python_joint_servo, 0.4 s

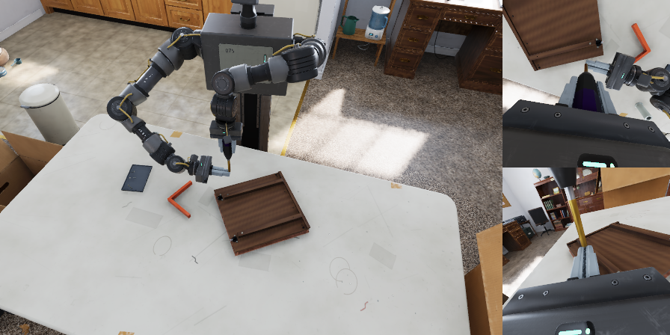R joints 60 40 -104 97 6 30 -125, 468 -36 127, 0 99 -11, 100 0 0, 2. L joints 116 -5 -107 94 -69 24 9, 470 -27 272, 0 1 -100, 0 -100 -1, 33. Torso joints 735. Base. Camera 1305 149 1166, -64 -7 -76, -11 99 1
right.servo_j([1.055, 0.696, -1.813, 1.691, 0.111, 0.521, -2.183])
right.gripper.move(0.002)
left.servo_j([2.020, -0.081, -1.870, 1.642, -1.204, 0.421, 0.164])
left.gripper.move(0.033)
torso.move(0.735)
base.move(0.000, 0.000, 0.000)

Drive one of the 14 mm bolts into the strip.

right.servo_j([1.004, 0.685, -1.786, 1.652, 0.166, 0.588, -2.182])
right.gripper.move(0.004)
left.servo_j([2.008, -0.082, -1.876, 1.648, -1.201, 0.407, 0.168])
left.gripper.move(0.000)
